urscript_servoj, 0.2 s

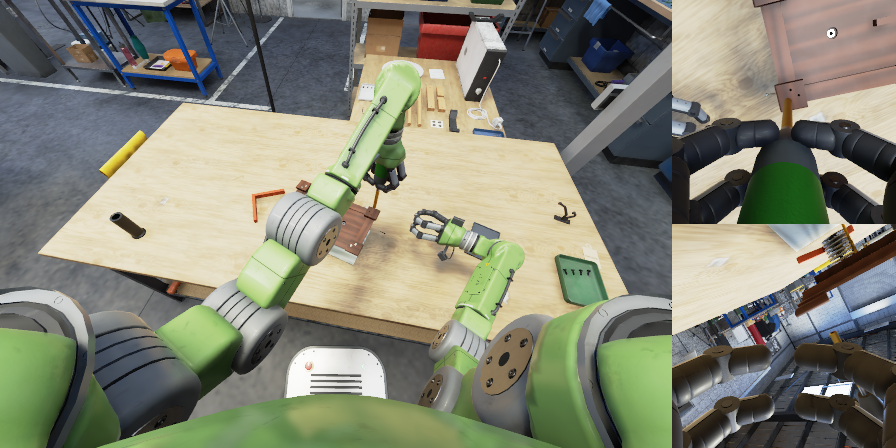R joints 39 -14 46 57 120 -115 -116, 525 -240 143, 57 81 -15, -68 57 46, 13, tips 18 -14 130, 18 14 131, -18 14 131, -18 -14 131. L joints -33 38 58 19 65 -152 -33, 550 -116 276, 0 -4 -100, 65 76 -3, 6, tips 19 11 129, 18 -11 130, -18 -7 129, -18 10 129. Torso joints 682. Base. Camera 104 0 755, 54 1 -84, 1 -100 0
servoj([0.6879, -0.2358, 0.8061, 0.9885, 2.0870, -2.0046, -2.0178]) # right
rq_move(229) # right
set_thumb([0.018, -0.014, 0.130]) # right
set_index([0.018, 0.014, 0.131]) # right
set_middle([-0.018, 0.014, 0.131]) # right
set_ring([-0.018, -0.014, 0.131]) # right
servoj([-0.5802, 0.6705, 1.0096, 0.3329, 1.1363, -2.6535, -0.5815]) # left
rq_move(242) # left
set_thumb([0.019, 0.011, 0.129]) # left
set_index([0.018, -0.011, 0.130]) # left
set_middle([-0.018, -0.007, 0.129]) # left
set_ring([-0.018, 0.010, 0.129]) # left
set_torso([0.682])
set_base([0.000, 0.000, 0.0000])

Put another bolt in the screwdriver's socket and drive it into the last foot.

servoj([0.7222, -0.2334, 0.8773, 0.9403, 2.0121, -2.0512, -1.6589]) # right
set_thumb([0.018, -0.014, 0.131]) # right
set_middle([-0.018, 0.014, 0.130]) # right
servoj([-0.5744, 0.6419, 1.0029, 0.3576, 1.1228, -2.6413, -0.5993]) # left
rq_move(255) # left
set_thumb([0.018, 0.001, 0.122]) # left
set_index([0.018, 0.013, 0.106]) # left
set_middle([-0.019, 0.010, 0.117]) # left
set_ring([-0.019, -0.013, 0.110]) # left
set_base([0.000, 0.000, -0.0004])
